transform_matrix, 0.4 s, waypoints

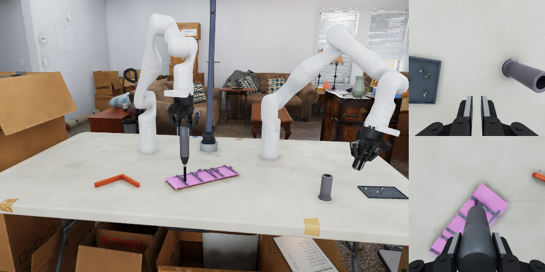R 487 -38 243, -1 0 -100, -26 -97 1, 37. L 465 625 132, 7 -27 -96, 28 -92 28, 10. Camera 1583 190 542, -95 -13 -28, -13 99 0
right matrix: 0.965 -0.261 -0.009 0.487 -0.261 -0.965 -0.004 -0.038 -0.007 0.006 -1.000 0.243; gripper: 0.037
left matrix: 0.956 0.284 0.068 0.465 0.292 -0.918 -0.269 0.625 -0.014 0.277 -0.961 0.132; gripper: 0.010

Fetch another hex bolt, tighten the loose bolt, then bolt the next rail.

right matrix: 0.965 -0.261 -0.009 0.487 -0.261 -0.965 -0.005 -0.038 -0.007 0.007 -1.000 0.244; gripper: 0.000
left matrix: 0.990 -0.137 0.046 0.455 -0.127 -0.977 -0.174 0.681 0.069 0.166 -0.984 0.113
